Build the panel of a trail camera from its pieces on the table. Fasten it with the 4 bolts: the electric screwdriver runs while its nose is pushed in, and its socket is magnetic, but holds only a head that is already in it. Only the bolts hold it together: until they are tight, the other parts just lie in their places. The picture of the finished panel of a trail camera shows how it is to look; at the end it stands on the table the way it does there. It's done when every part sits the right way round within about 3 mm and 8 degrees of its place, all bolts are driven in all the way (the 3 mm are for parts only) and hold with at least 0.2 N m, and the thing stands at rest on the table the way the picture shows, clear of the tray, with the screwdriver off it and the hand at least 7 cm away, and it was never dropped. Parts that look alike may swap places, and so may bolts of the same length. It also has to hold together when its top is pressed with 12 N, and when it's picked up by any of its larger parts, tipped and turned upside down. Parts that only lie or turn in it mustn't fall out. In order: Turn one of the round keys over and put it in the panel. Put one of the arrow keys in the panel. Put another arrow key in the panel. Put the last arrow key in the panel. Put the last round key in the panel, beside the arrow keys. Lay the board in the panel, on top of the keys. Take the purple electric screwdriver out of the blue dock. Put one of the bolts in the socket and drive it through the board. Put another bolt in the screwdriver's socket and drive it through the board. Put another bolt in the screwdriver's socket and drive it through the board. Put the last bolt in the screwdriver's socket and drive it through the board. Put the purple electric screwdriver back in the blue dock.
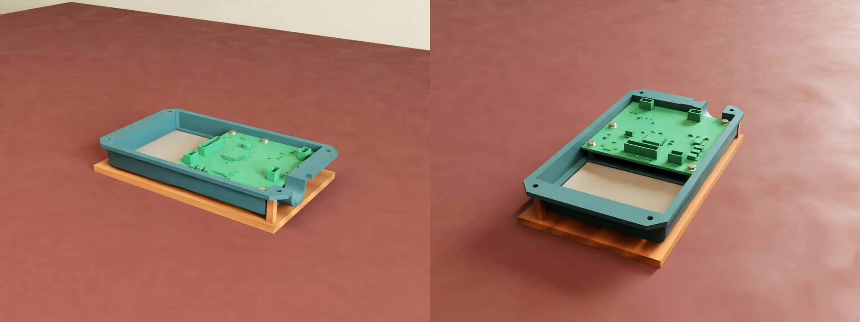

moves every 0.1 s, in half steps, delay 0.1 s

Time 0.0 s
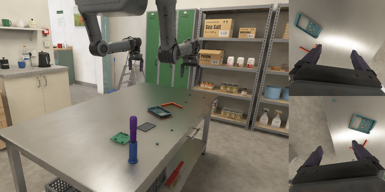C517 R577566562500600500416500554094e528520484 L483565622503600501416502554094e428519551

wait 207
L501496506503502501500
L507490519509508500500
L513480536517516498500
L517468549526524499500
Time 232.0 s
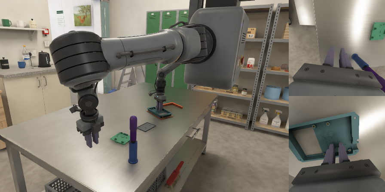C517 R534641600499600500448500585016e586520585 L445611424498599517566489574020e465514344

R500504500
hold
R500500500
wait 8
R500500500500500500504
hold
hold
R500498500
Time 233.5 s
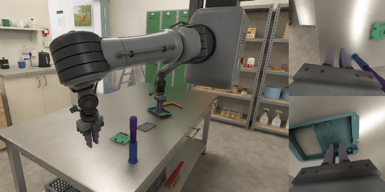C517 R534641600499600500448500585016e586520585 L445611424498599517566489574020e465514344

R500494500
R500484500
R501472502
R503462501
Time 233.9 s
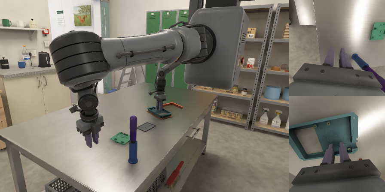C517 R534638600499600500448500585020e587519585 L445611424498599517566489574020e465514344

R503460501
R502468499
R500478500
R500490500
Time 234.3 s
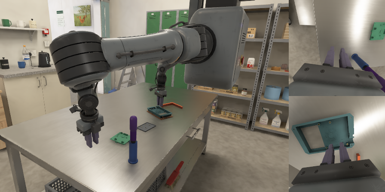C517 R534631600499600500448500585020e591515586 L445611424498599517566488574020e465514344

hold
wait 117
L500500500500500500497
R500498496500502500500 L500500509500502500500
R501494488499506503500 L502502521498504501500
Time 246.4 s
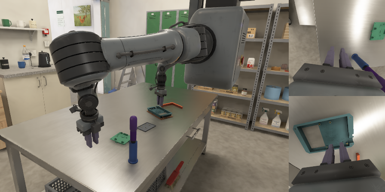C517 R534629600499600500448500585020e591514586 L445611424498599517566489574020e465514344

R500486478498514505500 L502504541496506500500
R501480466498520505500 L505504560494508501500
R503474456496526506500 L508506581492512502500
R503470447495530507500 L513508591492516502500
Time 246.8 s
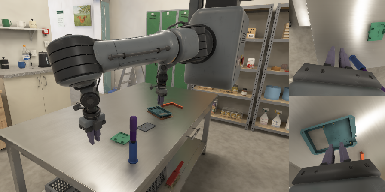C517 R534627595496600499457499590020e595513586 L446612433498599514570491571017e459516352

R506468444494532510500 L520510597492516502500
R507470441493534508500 L528510595489516501503e463510620
R505470442493534508500 L540508592489518501500
R502470445493532508500 L546508586489518501500
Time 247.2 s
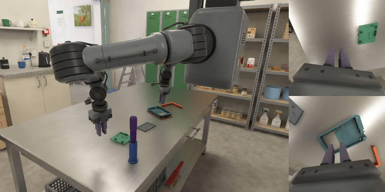C517 R536620582489599497480501598020e605512586 L450614453499600507578496562017e449520377

R506472448493530508500 L558508578491516500500e492506611
R507476454492526506500 L568508571491516500497e498490610
R503482465494520505500 L565510560493514499500
R498488479495512504500 L557512553496510500500e509488587
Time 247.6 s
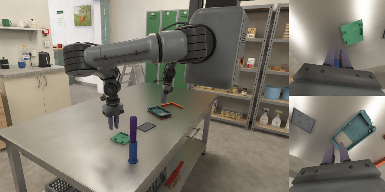C517 R537614571483598495503506600020e613511585 L463616471500600500586500551020e446520402

R500494487496506502500 L543512537496506500500
L526510525
L513506514
L503502505500502500500e502496508
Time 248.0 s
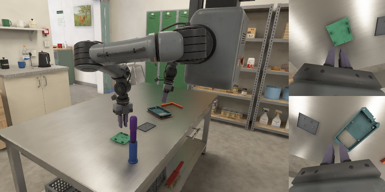C517 R537612568480598494509508599020e615511584 L472619480500600497588502547017e448520417

hold
L500500500500500500503
hold
R500500500
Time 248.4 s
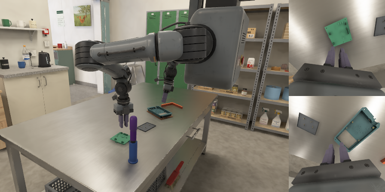C517 R537612568481598494509508599020e614511584 L473619481500600497589502546017e449519418

hold
L499500498500500500497
hold
L500500500
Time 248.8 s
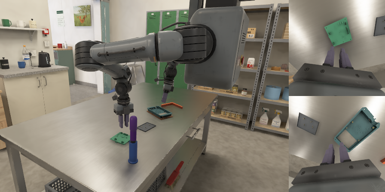C517 R537612568481598494509508599020e614511584 L473619481500600497589502546020e449520418

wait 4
L500500500500500500503
hold
hold
hold
L500500500500500500503
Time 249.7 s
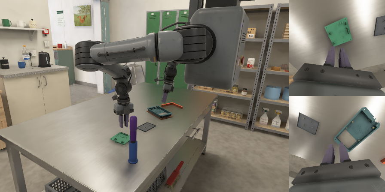C517 R537612568481598494509508599020e614511584 L473619481500600497589502546017e449520418

L500500500500500500497
hold
hold
hold
hold
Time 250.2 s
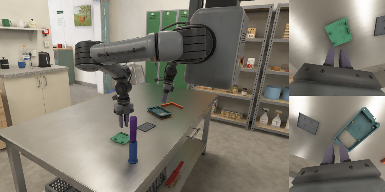C517 R537612568481598494509508599020e614511584 L473619481500600497589502546017e449520418

hold
hold
hold
L500500500500500500503
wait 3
L500500500500500500497
hold
hold
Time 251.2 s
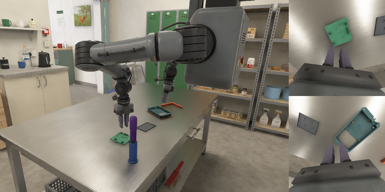C517 R537612568481598494509508599020e614511584 L473619481500600497589502546020e449520418

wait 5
L500500500500500500503
hold
hold
hold
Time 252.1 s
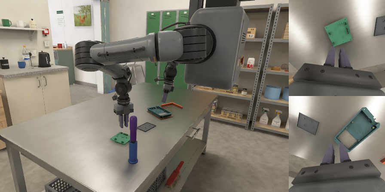C517 R537612568481598494509508599020e614511584 L473619481500600497589502546018e449520418

L500500500500500500497
hold
L499502503500498500500
L499506507500494500500
L502510513500488500500
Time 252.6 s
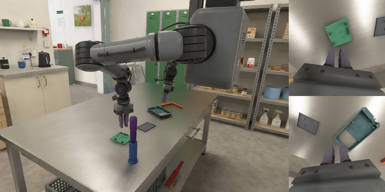C517 R537612568481598494509508599020e614511584 L473619481500600497588502547017e449520418

L502516519501480502500
L502524528503472501500
L503530534503468501500
L505532538502466504503
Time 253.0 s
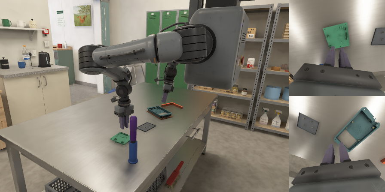C517 R537612568481598494509508599020e614511584 L473624486500600498578502562017e450523422

L505532538502464504500
L504530536504466503500
L501526530503470501500
L501520524501476502497
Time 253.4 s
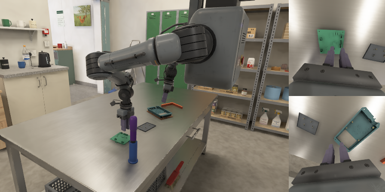C517 R537612568481598494509508599020e614511584 L474631494498600499559502580020e454529429

L500514518501484502500
L503508510503490501500
hold
L500500500500500500500
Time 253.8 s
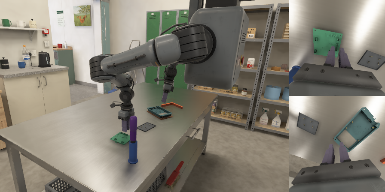C517 R537612568481598494509508599020e614511584 L474633498498600499550502587017e457533432

hold
hold
L500500500500500500503
hold
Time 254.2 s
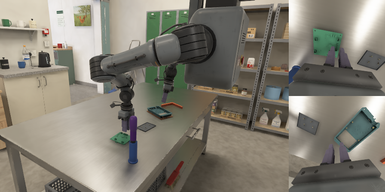C517 R537612568481598494509508599020e614511584 L474633498498600499550502587017e457533432

hold
L500500500500500500497
hold
hold
hold
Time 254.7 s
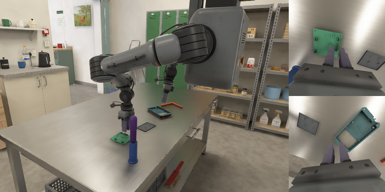C517 R537612568481598494509508599020e614511584 L474633498498600499550502587020e457533432

hold
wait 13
L500506500
L500512500
L500518500
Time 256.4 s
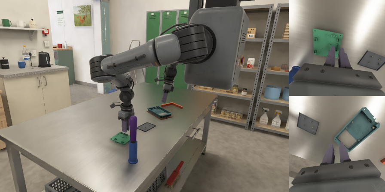C517 R537612568481598494509508599020e614511584 L474634498498600499550502587016e457533432

L498524501
L500524500
L500522500
L498514501
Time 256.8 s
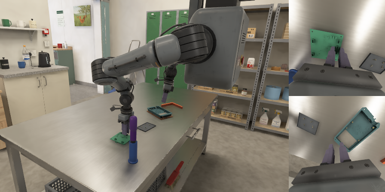C517 R537612568481598494509508599020e614511584 L474639498498600499550502587016e458535433

L500506500
L499502498
L499502498
hold
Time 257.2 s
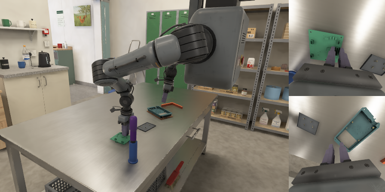C517 R537612568481598494509508599020e614511584 L474641498498600499550502587016e459536433

hold
hold
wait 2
L499502498500500500484
hold
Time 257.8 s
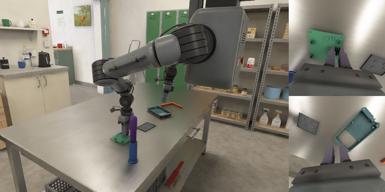C517 R537612568481598494509508599020e614511584 L474641498498600499550502587016e459537433

hold
hold
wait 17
L500500500
L500494500
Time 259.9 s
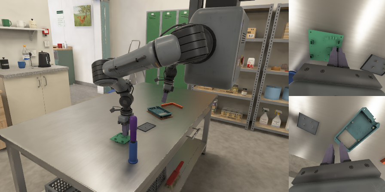C517 R537612568481598494509508599020e614511584 L473641498498600499550502587006e459537433

L501486502
L501474502
L500464500
L500460500
